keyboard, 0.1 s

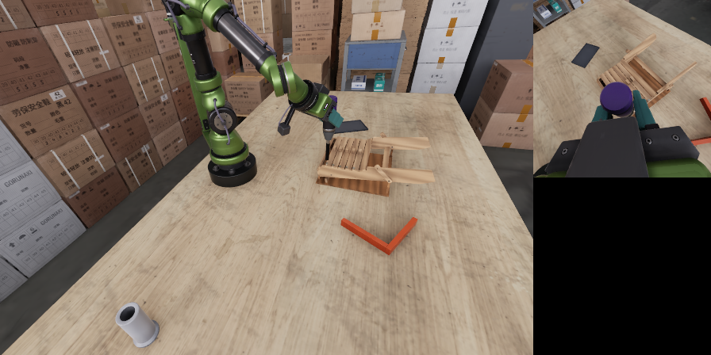R 148 289 629, 59 66 47, 61 1 -79, 38. Camera 504, -6 60 80, 100 10 0

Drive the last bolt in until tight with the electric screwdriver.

> x38
